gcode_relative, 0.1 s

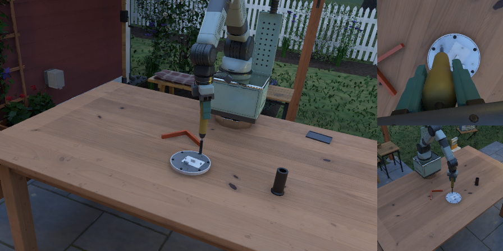R 450 -18 210, -8 12 -99, 84 54 0, 35. Camera 1514 310 696, -84 -31 -44, -38 92 8

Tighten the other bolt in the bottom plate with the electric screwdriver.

G91 G1 X-0.9 Y1.4 Z-1.6 A0.0 B0.0 C0.0 S24.8
